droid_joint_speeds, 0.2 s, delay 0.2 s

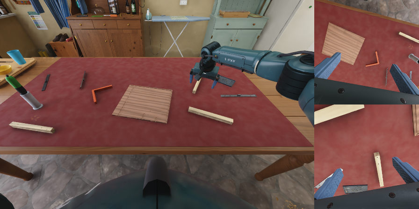R joints 93 23 -107 50 -93 69 -124, 676 -250 131, 28 -14 -95, 44 90 0, 110. L joints 131 26 -107 49 -63 115 -156, 523 258 481, 0 0 -100, 0 100 0, 110. Torso joints 355. Base. Head 0 45. Camera 111 0 526, 71 0 -71, 0 -100 0

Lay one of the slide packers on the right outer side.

[-0.03, -0.05, 0.01, -0.11, 0.02, 0.00, -0.06, 0.00, -0.03, -0.05, -0.01, -0.09, -0.01, 0.00, -0.04, 0.00, 0.000, 0.096, -0.026, 0.00, 0.00, 0.00]
